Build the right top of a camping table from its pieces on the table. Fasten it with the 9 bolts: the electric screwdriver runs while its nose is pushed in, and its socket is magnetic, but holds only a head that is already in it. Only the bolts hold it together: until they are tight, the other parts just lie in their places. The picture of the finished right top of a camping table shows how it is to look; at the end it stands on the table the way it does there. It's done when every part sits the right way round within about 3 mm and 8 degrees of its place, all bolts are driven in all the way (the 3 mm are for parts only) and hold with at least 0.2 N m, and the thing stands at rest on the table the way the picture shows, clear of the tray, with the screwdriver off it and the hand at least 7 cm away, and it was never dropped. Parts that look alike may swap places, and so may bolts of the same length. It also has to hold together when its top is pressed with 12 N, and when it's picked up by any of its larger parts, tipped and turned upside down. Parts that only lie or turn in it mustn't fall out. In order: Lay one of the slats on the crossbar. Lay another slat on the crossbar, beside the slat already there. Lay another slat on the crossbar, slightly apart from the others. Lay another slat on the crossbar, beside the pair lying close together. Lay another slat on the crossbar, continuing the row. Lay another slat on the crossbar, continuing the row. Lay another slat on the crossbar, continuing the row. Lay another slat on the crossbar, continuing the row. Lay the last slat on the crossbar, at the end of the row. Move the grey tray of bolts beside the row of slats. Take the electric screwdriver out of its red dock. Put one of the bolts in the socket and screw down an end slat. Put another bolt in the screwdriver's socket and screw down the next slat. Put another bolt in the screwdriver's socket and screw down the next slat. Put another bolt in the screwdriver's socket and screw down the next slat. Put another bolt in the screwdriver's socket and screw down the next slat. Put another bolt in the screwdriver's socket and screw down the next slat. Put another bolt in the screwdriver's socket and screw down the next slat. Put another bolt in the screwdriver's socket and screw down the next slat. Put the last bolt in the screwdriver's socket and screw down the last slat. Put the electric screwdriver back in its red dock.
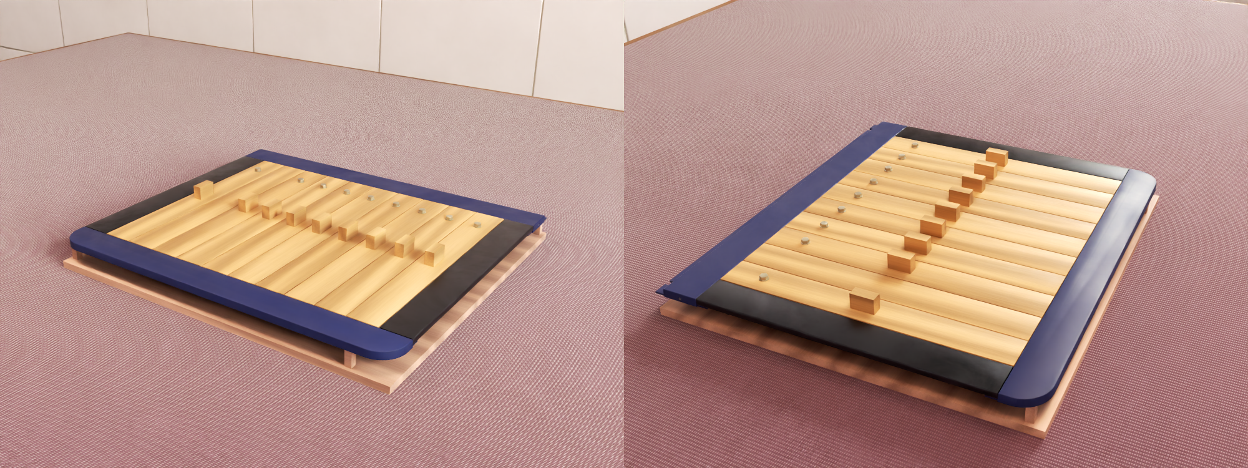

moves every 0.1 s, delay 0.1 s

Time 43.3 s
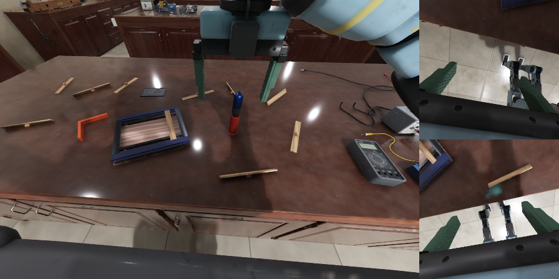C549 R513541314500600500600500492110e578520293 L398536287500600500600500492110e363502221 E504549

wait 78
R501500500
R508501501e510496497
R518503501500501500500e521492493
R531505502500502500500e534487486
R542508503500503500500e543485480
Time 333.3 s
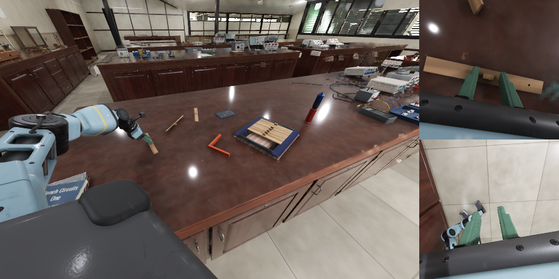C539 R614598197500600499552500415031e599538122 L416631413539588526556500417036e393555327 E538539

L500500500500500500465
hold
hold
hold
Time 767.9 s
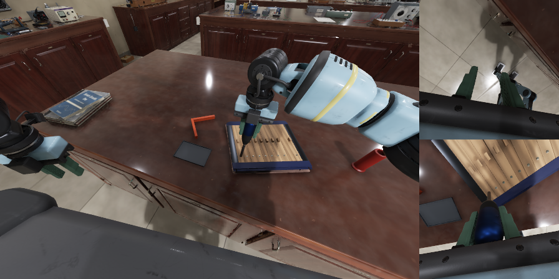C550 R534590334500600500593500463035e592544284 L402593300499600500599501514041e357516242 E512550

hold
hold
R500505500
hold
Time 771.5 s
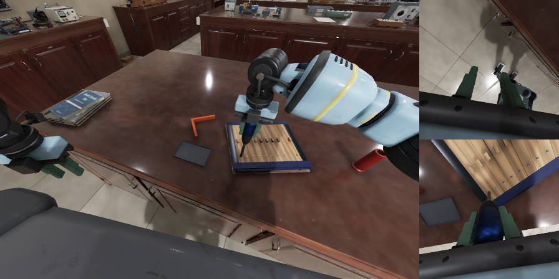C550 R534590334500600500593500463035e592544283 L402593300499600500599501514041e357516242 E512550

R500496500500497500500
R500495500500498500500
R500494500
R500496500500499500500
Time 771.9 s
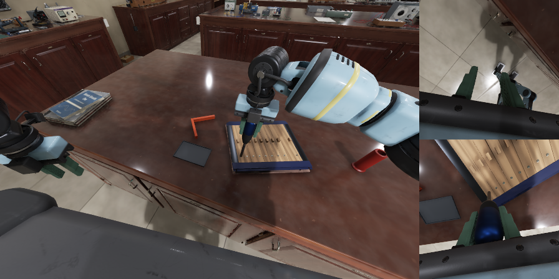C550 R534589334500600500594500467035e592543283 L402593300499600500599501514041e357516242 E512550

hold
hold
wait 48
E488498
E464493
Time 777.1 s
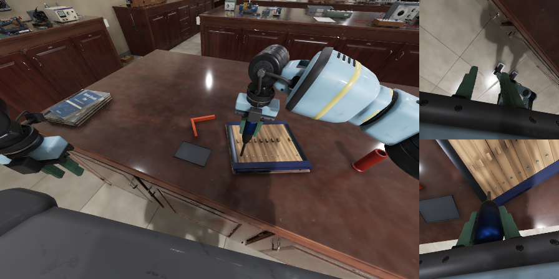C550 R534588334500600500595500468035e592543284 L402593300499600500599501514041e357516241 E511550

E431487
E399480
E374475
E359473
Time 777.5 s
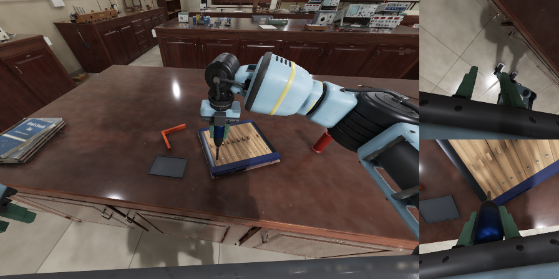C546 R502589339500600500600500498035e573544308 L387594266499600500590501543041e362517197 E494546

E356472
E364474
E385478
E416484
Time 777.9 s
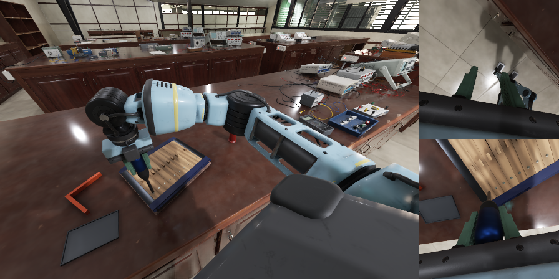C540 R441592319500600500583500556035e516546335 L388596194500600499549501587041e407519123 E459539

E451491
hold
hold
hold
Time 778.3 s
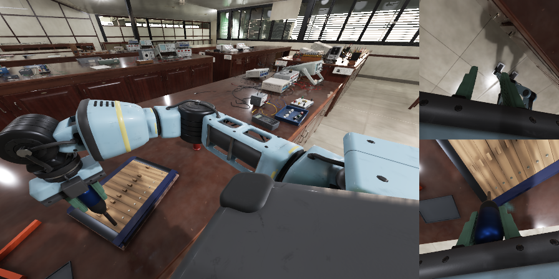C537 R423592303500600500569500573035e493547335 L400597169500600499529501596041e434520104 E446537

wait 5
R500498500
R501494500500501500500
R501488500500503501500
R500478500500504501500
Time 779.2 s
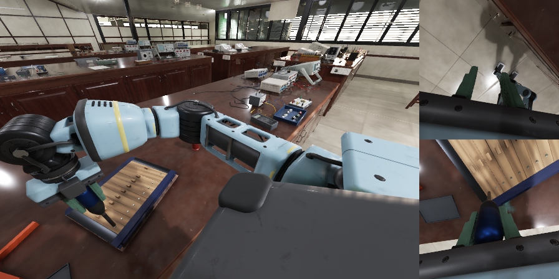C537 R423592303500600500569500573035e492547335 L400597169500600499528501596041e434520104 E446537

R500469500500503500500
R501464500500502500500
R502463503500502500500e502474499
R507470514500504500500e510473505
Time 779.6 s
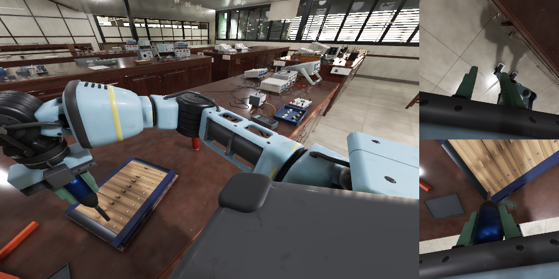C537 R423580303499600500572501569035e492541335 L400597169500600499528501596041e434520104 E446537

R514479526500507500500
R520488537499510500500 L500500500
R523497543499512499500
R524496546500513500500
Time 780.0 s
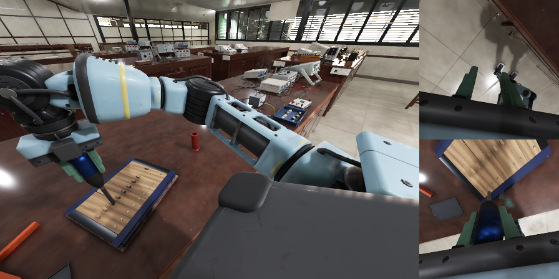C537 R429571313500600499579501562035e499534340 L400598169500600499528501596041e434521104 E446537

R525497546501513500500
R525497547500513500500
R525498546500513500500e531498515
R526498547500513499500
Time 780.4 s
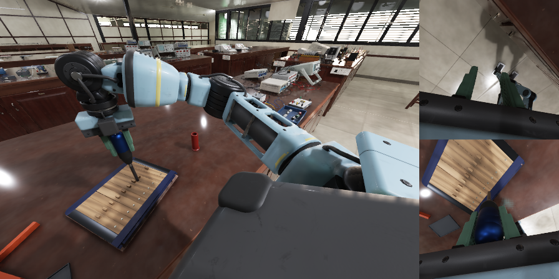C537 R440570334499600499589501545035e513535348 L400598169500600499528501596041e434521104 E446537

R528497549500513499500
R527497549500514500500
R526497547501513500500
R524497545501513500500
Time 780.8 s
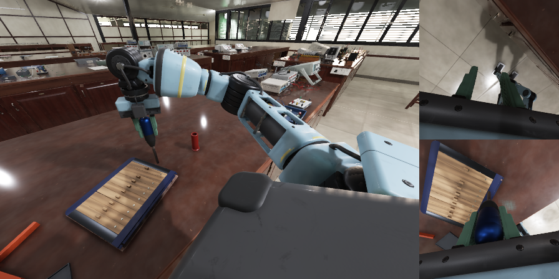C537 R451570355500600499597501526035e526536353 L400598169500600499528501596041e434521104 E446537

R523497545500513500500
R524497545500513500500
R525497545501513500500
R525497545501513500500
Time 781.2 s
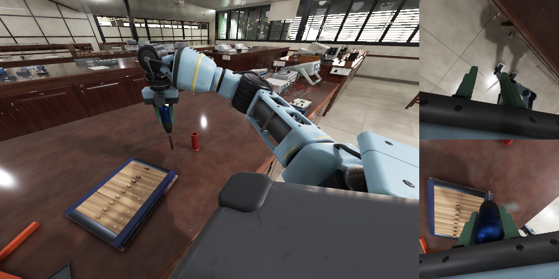C537 R462569374500600499600500507035e534536355 L400598169500600499528501596041e434521104 E446537

R524497545500512500500
R524497546500512500500
R524498546501513500500
R522499541501512500500
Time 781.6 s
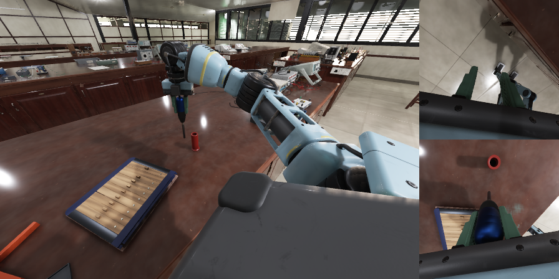C537 R473568394499600499599501488035e536535356 L400598169500600499528501596041e434521104 E446537

R518500535501510499500
R511501523501506499500
R505502511501503500500
R502502504
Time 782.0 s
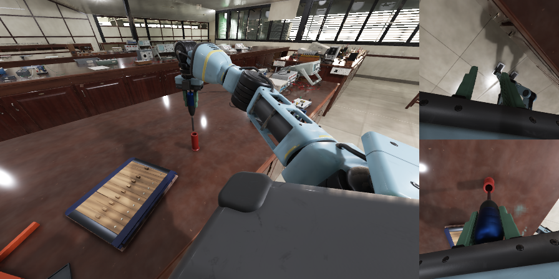C537 R482569409500600499596500473035e532534354 L400598169500600499528501596041e434521104 E446537

R501500501500500500500
hold
hold
R499499499
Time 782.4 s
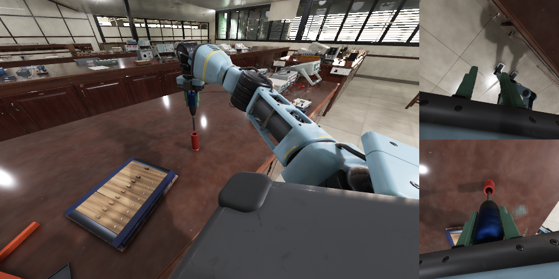C537 R482569410500600500596500472035e532534355 L400598169500600499528501596041e434521104 E446537

hold
hold
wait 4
R500502500
R500506500
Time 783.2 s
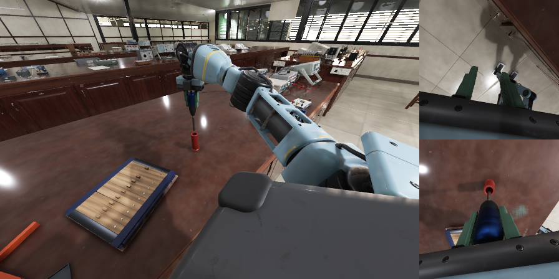C537 R482569410500600500596500472035e532534355 L400598169500600499528501596041e434521104 E446537

R500514500
R500522500
R501528500
R500530501
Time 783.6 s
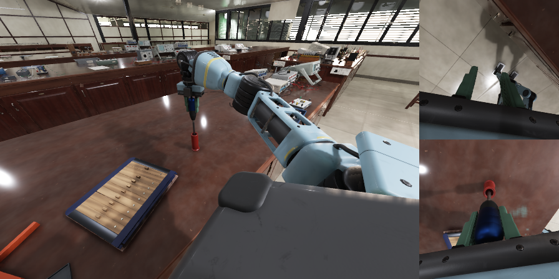C537 R482577410500600500596500472035e534537355 L400598169500600499528501596041e434521104 E446537

R500532500
R500531499
R501526500
R500520499
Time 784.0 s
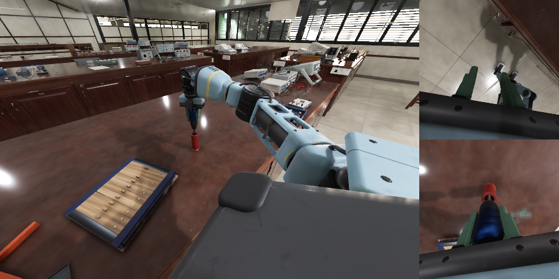C537 R482591411500600500596500472035e536544356 L400598169500600499528501596041e434521104 E446537

R500514499
R500510500
R500506500
R500504499
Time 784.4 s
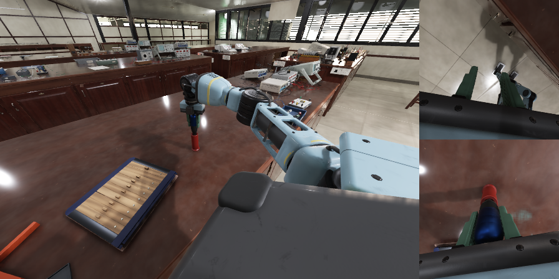C537 R482598411500600500596500472035e537547356 L400598169500600499528501596041e434521104 E446537

hold
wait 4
R500499500
hold
R500499500
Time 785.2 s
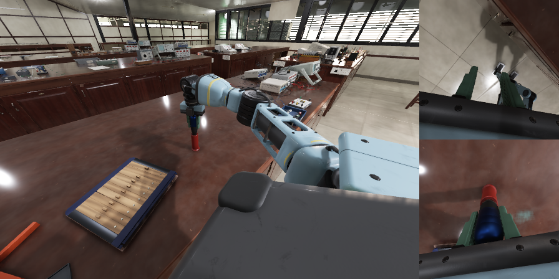C537 R482599410500600500596500472035e538548356 L400598169500600499528501596041e434521104 E446537

R500500500
R500501500
R500502500e501497500
R500503500
hold
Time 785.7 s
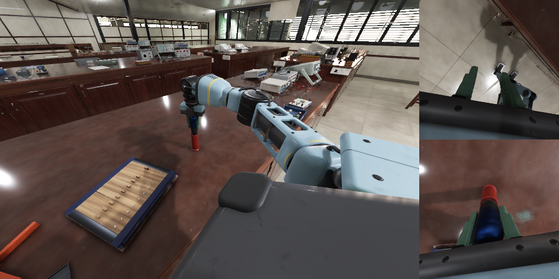C537 R482599410500600500596500472035e538547356 L400598169500600499528501596041e434520104 E446537

R501501501
hold
R500501501501500500527
hold
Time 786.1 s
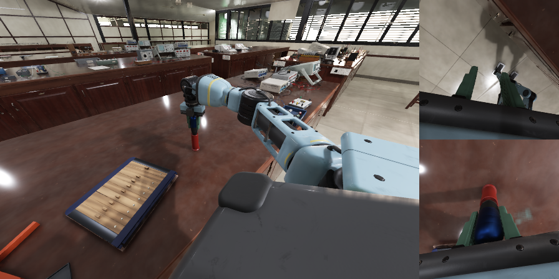C537 R482599410499600499596500472035e538547357 L400598169500600499528501596041e434520104 E446537

R501501501
hold
hold
hold
hold
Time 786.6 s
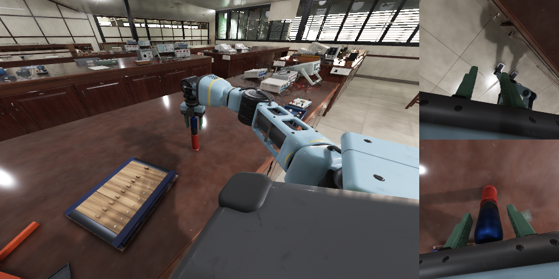C537 R482600410500600500596501472062e538547357 L400598169500600499528501596041e434520104 E446537

R500495500
R500488500
R500475500
R500464499
R500459499
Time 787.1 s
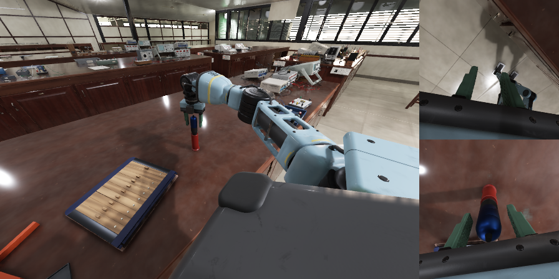C537 R483594410500600500596501472062e538545356 L400598169500600499528501596041e434520104 E446537

R500461499
R499470500
R499480500
R500490500
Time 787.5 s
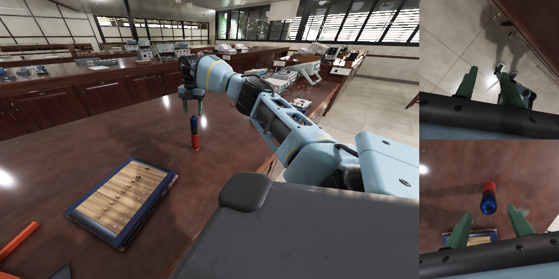C537 R482578410499600500596501472062e536538356 L400598169500600499528501596041e434520104 E446537

hold
hold
hold
hold
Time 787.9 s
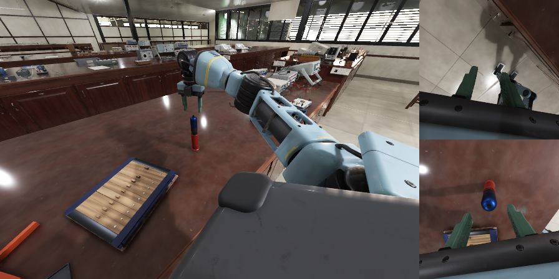C537 R482575410499600500596501472062e535536355 L400598169500600499528501596041e434520104 E446537

hold
hold
hold
hold
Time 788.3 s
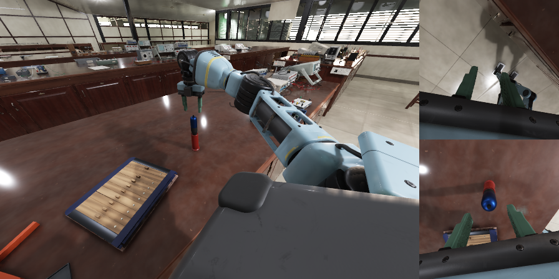C537 R482575410500600500596501472062e535536355 L400598169500600499528501596041e434520104 E446537

hold
hold
hold
hold
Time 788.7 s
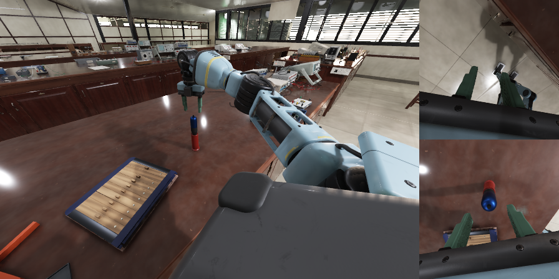C537 R482575410500600500596501472062e535536355 L400598169500600499528501596041e434520104 E446537

done
